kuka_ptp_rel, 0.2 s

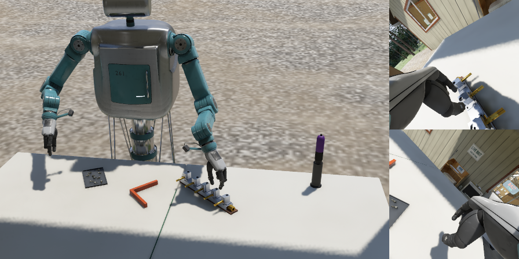R joints 0 41 -14 120 21 -54 24, 446 -271 904, 20 4 -98, 96 17 21, 25, tips 15 19 124, 15 75 125, 6 44 74. L joints 20 23 -1 82 -5 -72 52, 512 453 838, 4 -1 -100, -63 -78 -1, 18, tips 15 -24 124, 15 -70 126, 6 -44 74. Torso joints 379. Base. Camera 2079 647 1841, -89 -16 -43, -16 99 -2

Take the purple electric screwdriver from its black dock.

R: GRIP(25.0)
L: PTP_REL {A1 -0.20, A2 0.14, A3 0.18, A4 0.55, A5 0.18, A6 -0.35, A7 -0.15}
L: GRIP(18.5)
